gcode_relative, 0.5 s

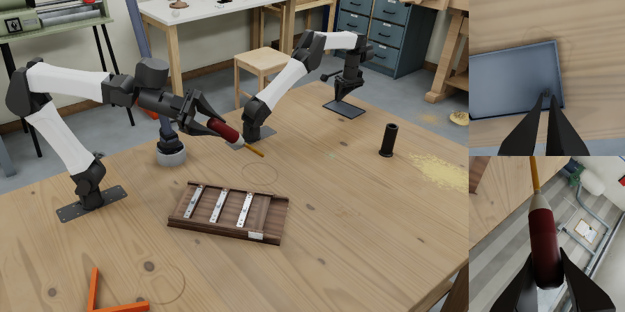R 320 -8 279, 74 62 -27, -36 69 63, 35. L 69 751 23, 1 0 -100, -95 31 0, 12. Camera 1027 -464 782, -67 47 -58, 59 81 -2

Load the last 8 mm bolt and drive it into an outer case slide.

T1 G91 G1 X0.0 Y0.0 Z0.0 A0.0 B0.0 C0.0 S29.9
T2 G91 G1 X0.0 Y-0.3 Z-3.2 A-0.1 B0.0 C0.0 S12.0
